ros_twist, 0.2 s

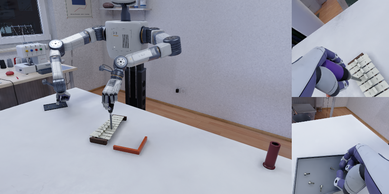R 481 -318 16, 9 -31 -95, -96 -28 0, 0, tips 17 36 106, 19 58 108, 6 44 74, -10 40 66, -21 39 59. L 673 202 172, -1 1 -100, -100 0 1, 27, tips 14 -23 124, 24 -65 125, 5 -65 125, -10 -44 56, -22 -42 51. Base. Camera 1510 713 617, -87 -33 -38, -36 93 1

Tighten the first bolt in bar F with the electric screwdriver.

right_twist: {linear: {x: 0.000, y: 0.000, z: 0.000}, angular: {x: 0.00, y: 0.00, z: 0.00}}
right_gripper: {position: 0.000}
right_thumb: {thumb_x: 0.000, thumb_y: 0.000, thumb_z: 0.000}
right_index: {index_x: 0.000, index_y: 0.000, index_z: 0.000}
right_middle: {middle_x: 0.000, middle_y: 0.000, middle_z: 0.000}
right_ring: {ring_x: 0.000, ring_y: 0.000, ring_z: 0.000}
right_little: {little_x: 0.000, little_y: 0.000, little_z: 0.000}
left_twist: {linear: {x: 0.000, y: -0.002, z: 0.007}, angular: {x: 0.00, y: 0.00, z: 0.00}}
left_gripper: {position: 0.012}
left_thumb: {thumb_x: 0.000, thumb_y: 0.000, thumb_z: 0.000}
left_index: {index_x: 0.000, index_y: 0.000, index_z: 0.000}
left_middle: {middle_x: 0.000, middle_y: 0.000, middle_z: 0.000}
left_ring: {ring_x: 0.000, ring_y: 0.000, ring_z: 0.000}
left_little: {little_x: 0.000, little_y: 0.000, little_z: 0.000}
cmd_vel: {linear: {x: 0.000, y: 0.000}, angular: {z: 0.00}}
